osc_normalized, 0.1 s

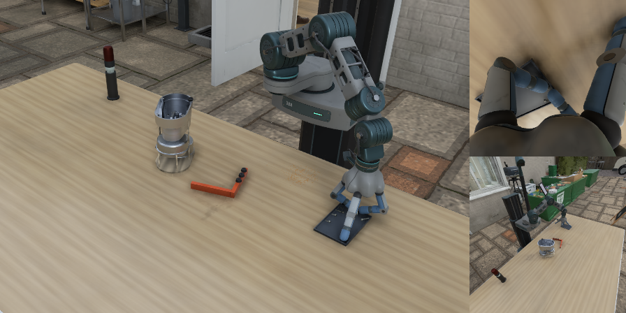R 432 372 -5, 1 0 -100, -17 99 0, 7, tips 0 -13 127, 125 0 137, 0 13 128, -125 0 137. Base. Camera 1530 742 888, -68 -49 -54, -60 80 3

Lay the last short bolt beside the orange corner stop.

[0.002, 0.001, -0.012, 0.000, 0.000, 0.000, 0.91, 0.000, 0.000, 0.000, 0.007, 0.000, -0.007, 0.000, 0.000, 0.000, 0.000, 0.000, 0.000, 0.000, 0.000, 0.000]
